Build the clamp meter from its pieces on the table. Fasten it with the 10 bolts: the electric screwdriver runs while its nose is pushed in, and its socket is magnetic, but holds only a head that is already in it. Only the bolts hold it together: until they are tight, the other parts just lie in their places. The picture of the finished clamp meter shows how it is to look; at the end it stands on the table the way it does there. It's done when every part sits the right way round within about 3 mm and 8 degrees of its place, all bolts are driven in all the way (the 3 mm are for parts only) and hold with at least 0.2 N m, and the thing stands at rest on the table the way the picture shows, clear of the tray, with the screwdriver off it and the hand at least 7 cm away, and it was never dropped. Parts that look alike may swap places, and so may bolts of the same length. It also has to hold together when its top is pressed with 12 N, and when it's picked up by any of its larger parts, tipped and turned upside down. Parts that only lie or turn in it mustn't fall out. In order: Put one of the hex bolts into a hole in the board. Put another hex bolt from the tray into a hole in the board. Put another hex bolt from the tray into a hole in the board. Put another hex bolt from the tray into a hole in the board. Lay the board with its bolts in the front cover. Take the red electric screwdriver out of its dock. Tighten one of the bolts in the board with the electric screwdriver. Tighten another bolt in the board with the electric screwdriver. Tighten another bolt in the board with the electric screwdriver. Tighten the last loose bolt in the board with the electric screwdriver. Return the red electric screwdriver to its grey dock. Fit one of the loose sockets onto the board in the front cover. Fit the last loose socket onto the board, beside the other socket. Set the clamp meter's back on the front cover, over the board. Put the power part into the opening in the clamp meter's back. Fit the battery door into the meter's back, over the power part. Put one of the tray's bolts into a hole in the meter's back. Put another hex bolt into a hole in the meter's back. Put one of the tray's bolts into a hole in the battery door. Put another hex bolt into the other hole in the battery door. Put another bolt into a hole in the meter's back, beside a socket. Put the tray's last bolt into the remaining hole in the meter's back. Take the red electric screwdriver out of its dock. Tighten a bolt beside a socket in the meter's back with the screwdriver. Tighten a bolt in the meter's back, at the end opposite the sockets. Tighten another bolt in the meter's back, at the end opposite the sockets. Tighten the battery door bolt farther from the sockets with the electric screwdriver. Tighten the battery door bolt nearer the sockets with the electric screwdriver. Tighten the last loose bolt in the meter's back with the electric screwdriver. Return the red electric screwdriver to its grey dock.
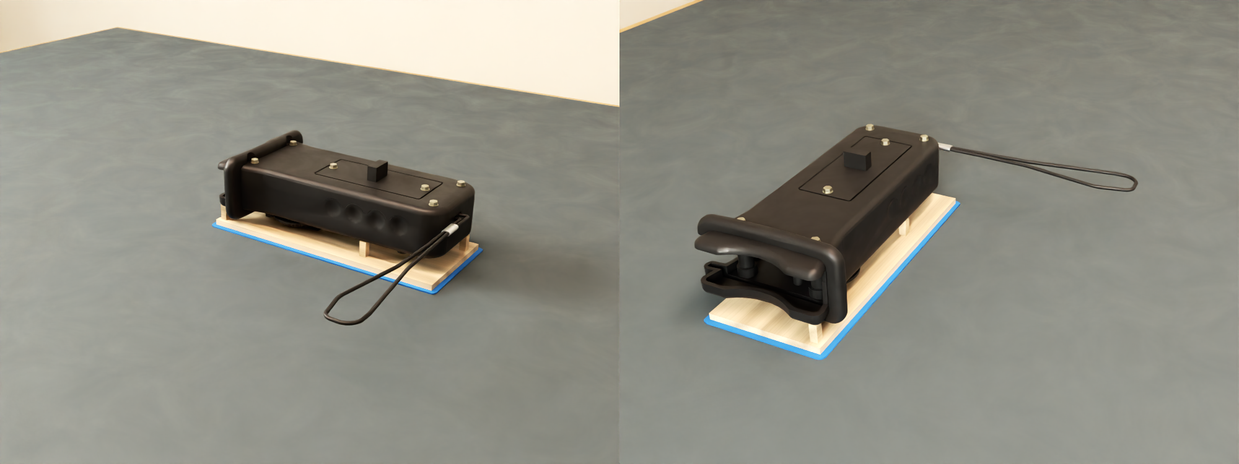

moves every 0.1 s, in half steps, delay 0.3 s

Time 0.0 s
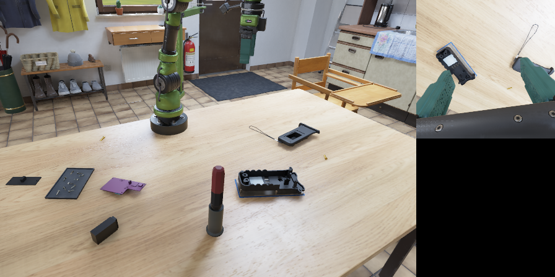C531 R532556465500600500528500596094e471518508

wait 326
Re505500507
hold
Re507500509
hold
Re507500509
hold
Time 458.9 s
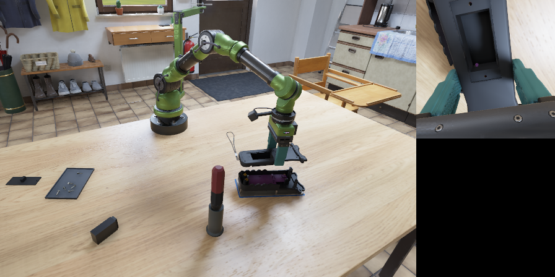C531 R557623426500600500492500600073e504544478

R502518488
R501514482
hold
hold
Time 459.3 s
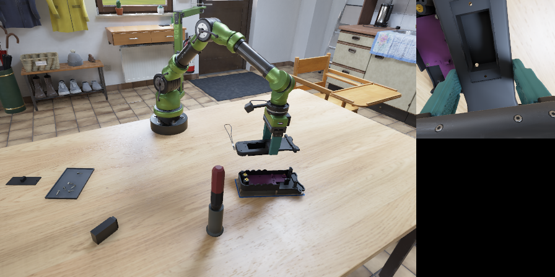C531 R556624438499600501492499600073e501538484

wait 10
R501500494
R503500477500500502500
R504502459499500504500
R505504443499500506500
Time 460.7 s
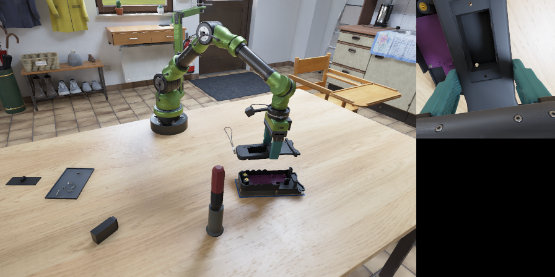C531 R556625435499600502492498600073e502540483

R506506434499500508500
R505508430499500508500
R505516443499500506500
R503530469
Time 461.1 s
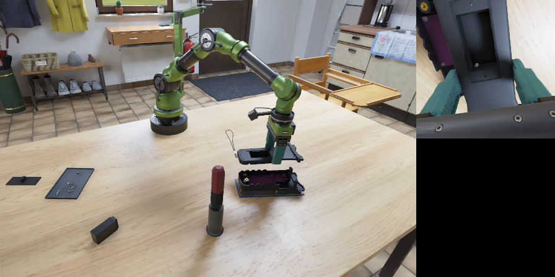C531 R557626427496600502492498600073e506546478

R502534490
R500530498
R500522500
hold
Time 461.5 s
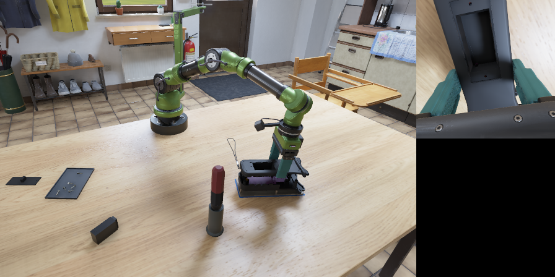C531 R558630415491600501492498600073e510559470

R500502500
hold
hold
hold
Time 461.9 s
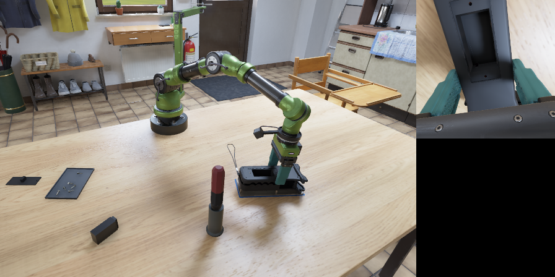C531 R558635415491600501492498600073e510560469

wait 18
R502502500
R502504500
R502506500
R500506500
R500506500
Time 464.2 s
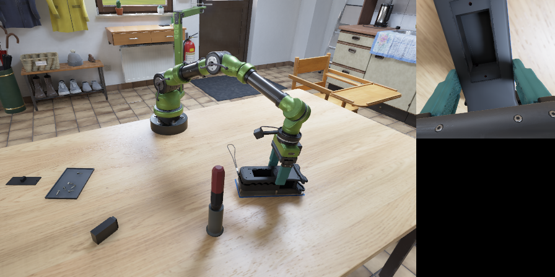C531 R558635415491600501492498600073e510561469

R500508502
hold
R502504502
hold
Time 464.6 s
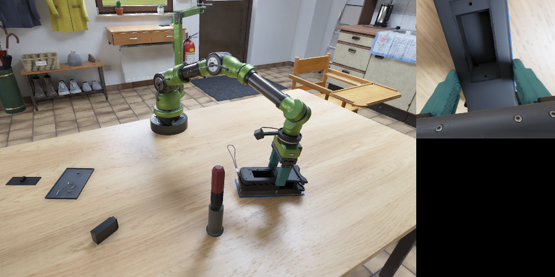C531 R558636415490600501492499600073e511561469

hold
hold
R502504502502498498514
R502504502502498498513
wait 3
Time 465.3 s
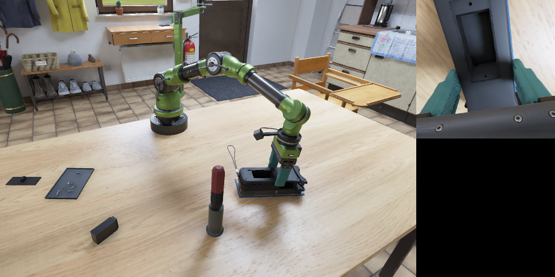C531 R558636415491600500492499600073e511561469

R500500500
hold
hold
hold
hold
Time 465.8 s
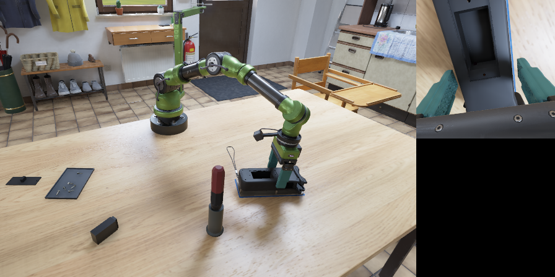C531 R558637415492600501491498600086e511561469

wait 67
R500492500
R500478500500502500460
R490464500500506500460
R475458498500510498460
R451464496500520498500
R426478493499534496500
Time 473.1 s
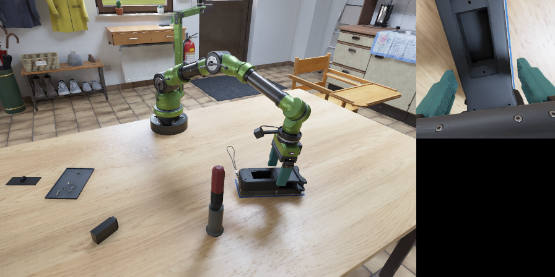C531 R558634415492600501493498600086e510560469

R411486490499542494465
R406488484499546494500
R410490480499548494500
R411490477499550492500
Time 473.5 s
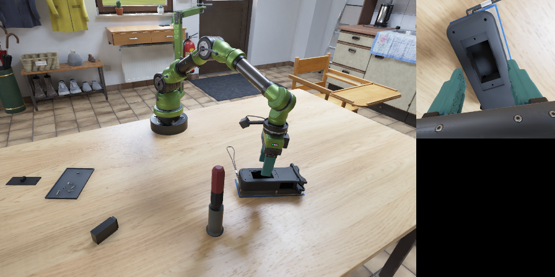C531 R545627414495600502512499599053e504550471

R411492474497550492500
R408496466495550495500
R409498462495552495500
R409498462495552495500
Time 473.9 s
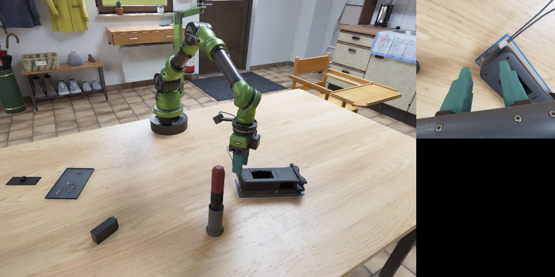C531 R525625409502600501548498588040e493539473

R409498462495552497500
R411498459493552497500
R411498459493552497500
R409500460493554497500
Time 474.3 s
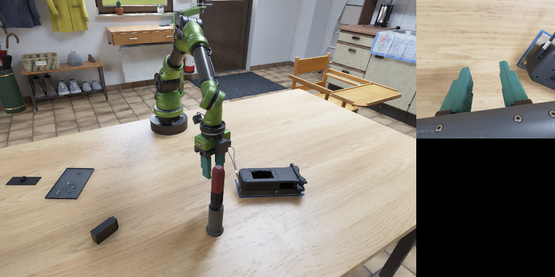C531 R504624401505600496578498562040e485536473

R407502460491552497500
R407502462492552499500
R407502462492552501500
R410502457492550501500
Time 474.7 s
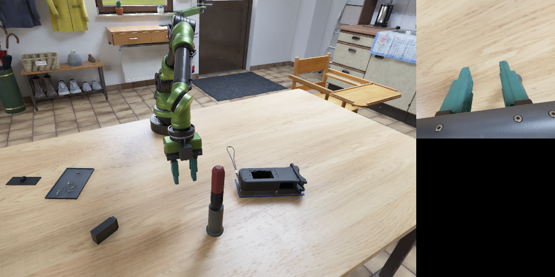C531 R484624392505599489597498525040e480536470

R412504453492550501500
R411508451492548501500
R411510449492546503500e491544457
R417512446492544503500e498558452
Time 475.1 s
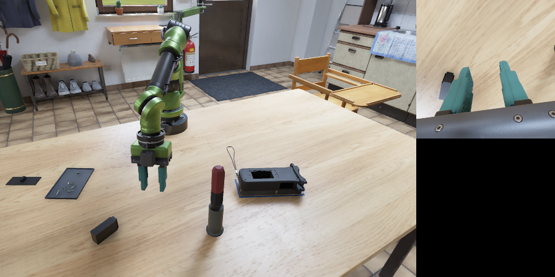C531 R464625383499598482599499486040e477539465

R427514447494540503500
R436514451494534503500e491568455
R456520464496522503500e501560465
R480526479496510503500
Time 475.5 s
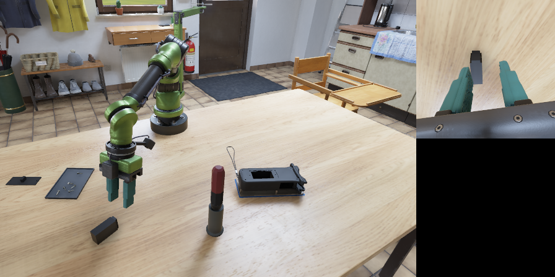C531 R443627370489597480586499450040e473552453

R493522491498504500500
hold
R500502500
hold
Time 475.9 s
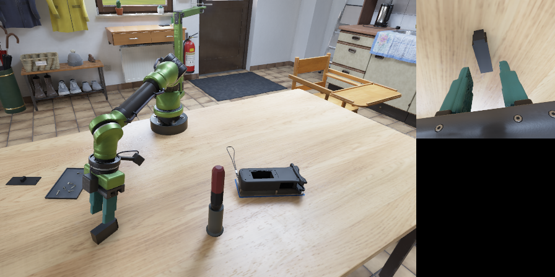C531 R437632364486597479580499440040e473561448

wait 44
R500502500498500502500
R500510500491500507500
R500518502484498513500
R498520502482496513500
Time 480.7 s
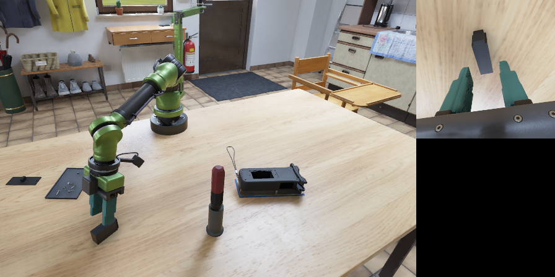C531 R437632364486597479580499440040e473562447

R498516500484498513500
R498508500
hold
hold
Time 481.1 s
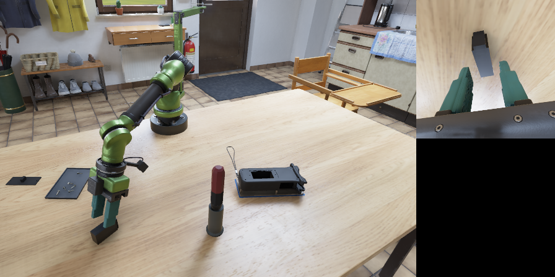C531 R436636365479593469581499442040e479559450

hold
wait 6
R500504500
R500512498
R499522496500498500500
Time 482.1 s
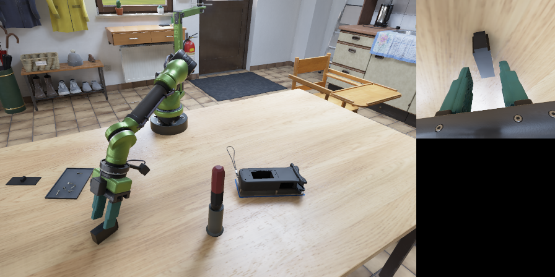C531 R436637365476591466581499442040e480559451

R497528496
R497528496
R500520498
R500514500
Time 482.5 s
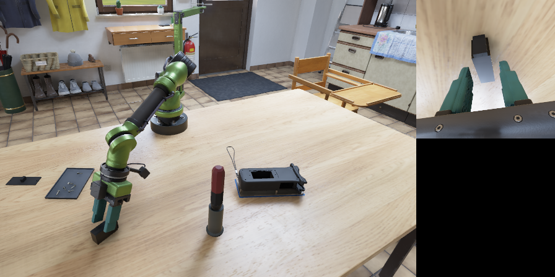C531 R436640364477591466582499442040e480560450

hold
R500502500
R500500500500500500460
hold
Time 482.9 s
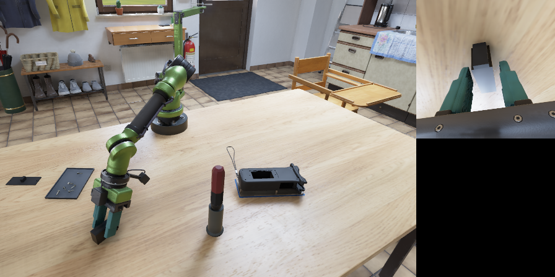C531 R436644364477591466582499442040e480562449

hold
hold
hold
hold
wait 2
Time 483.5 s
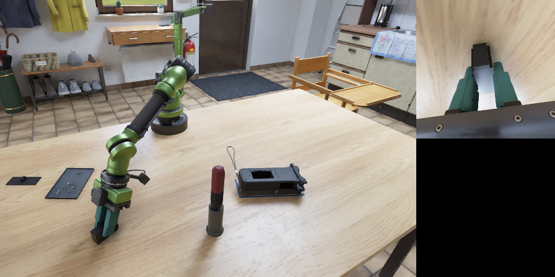C531 R436644364477591466582499442023e480562449

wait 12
R500490500
R500474500e505492505
R504456501500496498500
R515446506504492497500
R539460518509478493500
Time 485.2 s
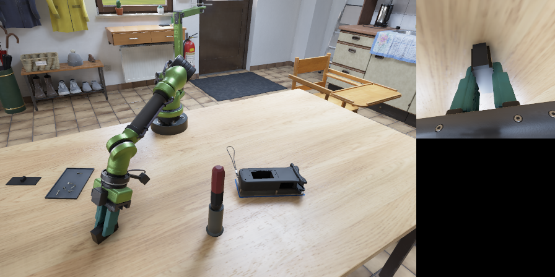C531 R436643364477591466582499442023e480562449

R572484533514462488500
R590500545516452485500
R597502548516446485500
R597502548512444486500
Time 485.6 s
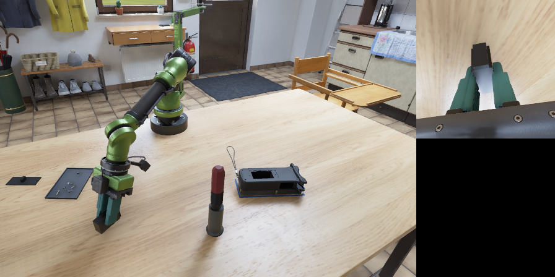C531 R440635366483593467587499450023e480556452

R597502548506444487500
R595502548500444490500
R593498550497444492500
R592494554493442493500
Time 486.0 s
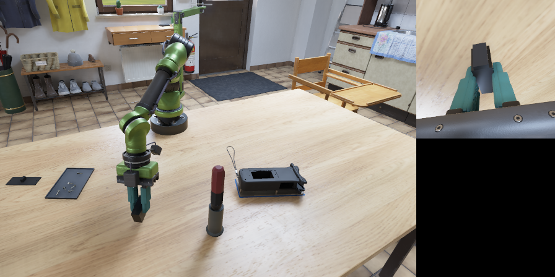C531 R461635376504597475599492487023e478547458

R590492555487442496500
R583494554484442499500
R581498554482442499500
R573500549482446501500
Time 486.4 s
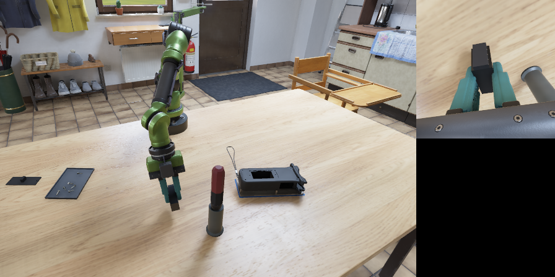C531 R482635388521595478594487530023e477539465

R559502543482454503500
R541512530488468502500
R521526515494484499500
R507532507
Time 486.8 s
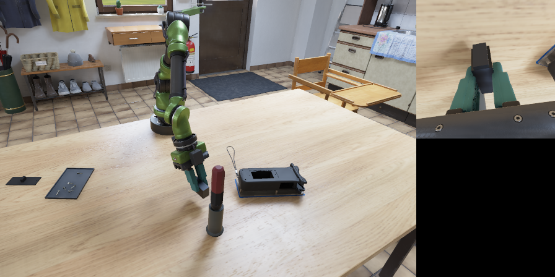C531 R499635399530592476572494569023e476532472

R502530502500498500500
R500520500
R500512500
R500506500
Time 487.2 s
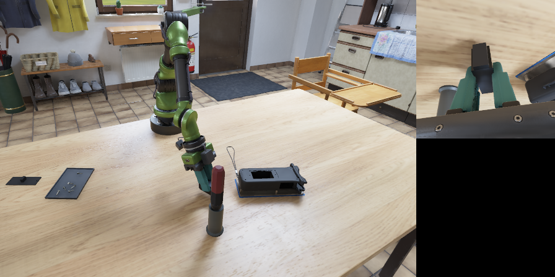C531 R505641404534591476561499579023e474533471

hold
hold
hold
hold
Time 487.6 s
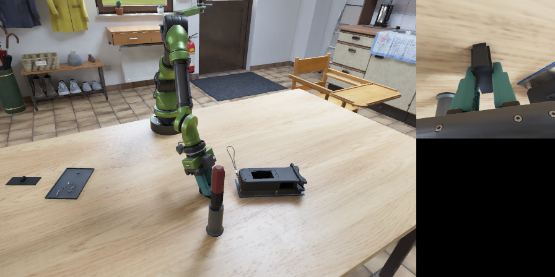C531 R505644404534591476560499580023e474535469

hold
R500502500500502500518
hold
hold
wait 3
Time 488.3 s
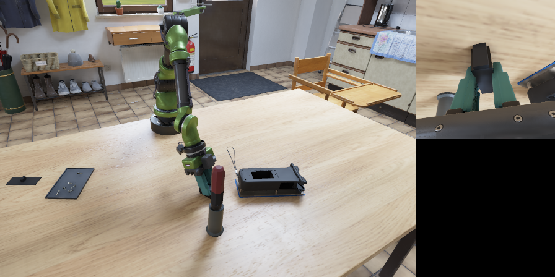C531 R505644404534591475561499579023e474534469

hold
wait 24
R498488500
R494474503500498500540
R495462505500498500540e506482525
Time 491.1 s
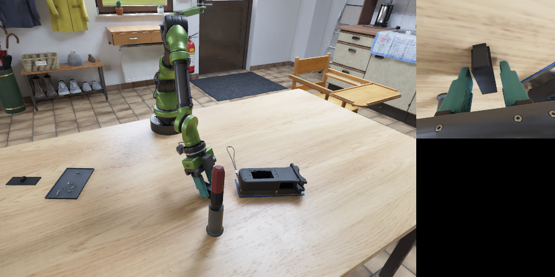C531 R505644404533591476561499579041e474535469

R495458505500498502540
R499468504498484512540
R501486504498466525540
R503498506497458533529
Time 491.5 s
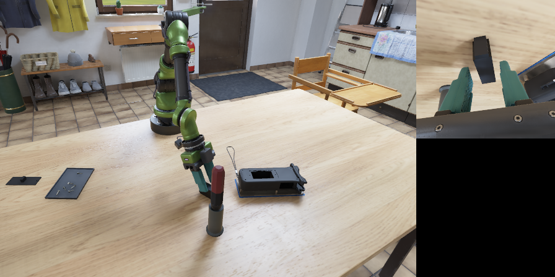C531 R504637404533591476560499580041e475531474

R503506506496454539500
R503508506494452541500
R501506504494452541500
R500504502494454541500
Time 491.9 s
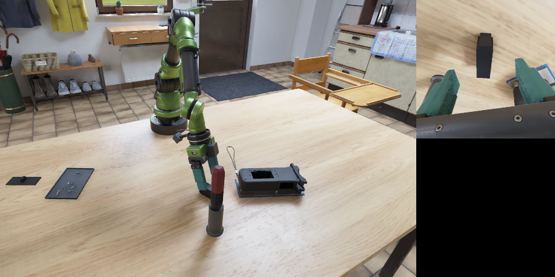C531 R505635405520596481537511592081e479531476

R499506504495456543500
R498504502495456545500
R498502502495456545500
R500500500493458544500
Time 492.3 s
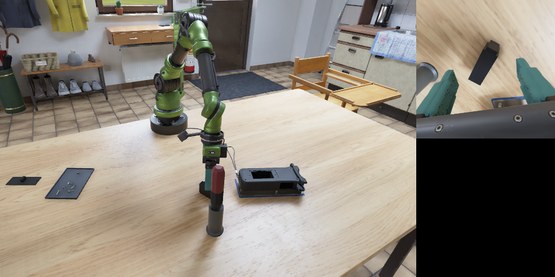C531 R505636406496598480496520598084e489534478

R502500500493458544500
R502500500493458544500
R502500500490460542500
R502500500490462538500
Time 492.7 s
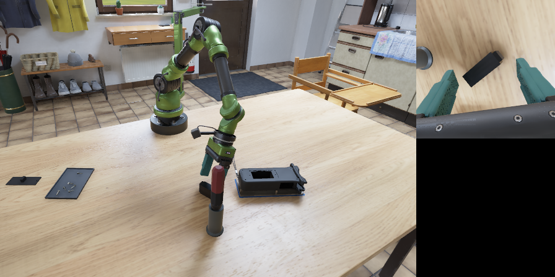C531 R505637407471591470458517589084e499537482

R504500499491466532500
R504498497492474524500
R504498497495482517500
R502500500497490509500
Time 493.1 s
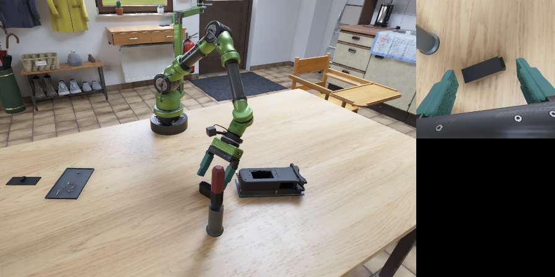C531 R505637406457577453430505571084e509542489

R500502500498496502500
R500500500
hold
hold
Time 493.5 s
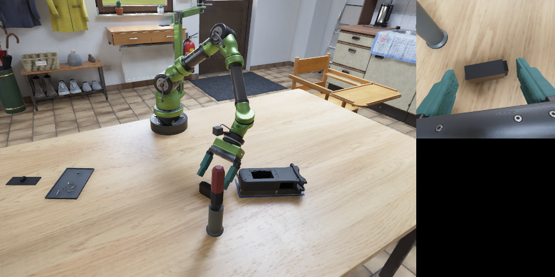C531 R506636406455570445422499562084e514544493

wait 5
R500502500
R497510496
R495520495500498500500
R495524495
R495522497
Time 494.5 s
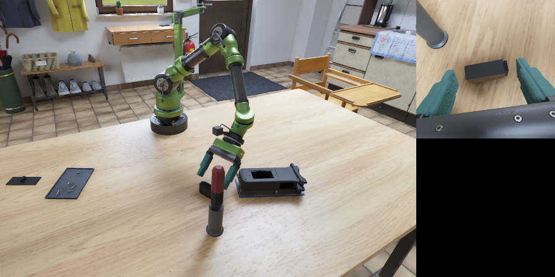C531 R506636406456570444422500562084e514544494

R498518498
R502514500
hold
R500502500
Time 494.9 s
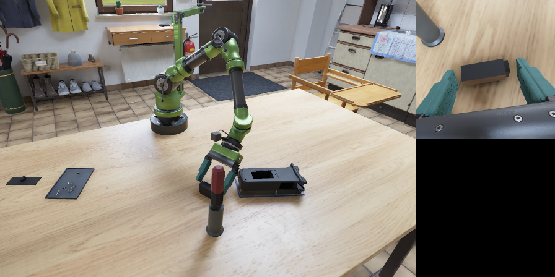C531 R505641405456570444421499561084e516547492

R500500500500500500460
R500500500500500500460
R500500500500500500460
hold
R500500500500500500460
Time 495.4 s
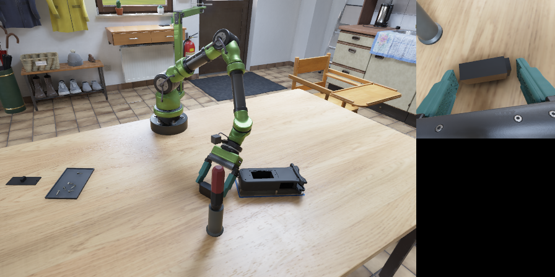C531 R505643405456570444421500561084e516549492

R500500500500500500490
R500500500500500500490
R500500500500500500490
hold
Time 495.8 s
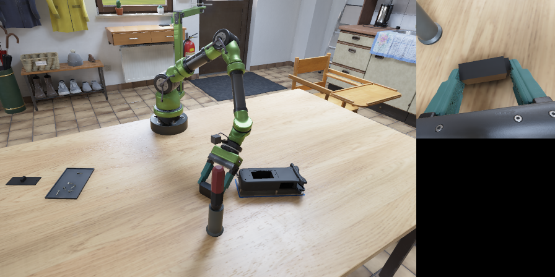C531 R505643405456570444421500561066e516549492

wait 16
R500492500
R500478500
R500462500497502496500
R500450500496504490500
R500456502493510481500
R498478500489518469500
R500496500488524459500
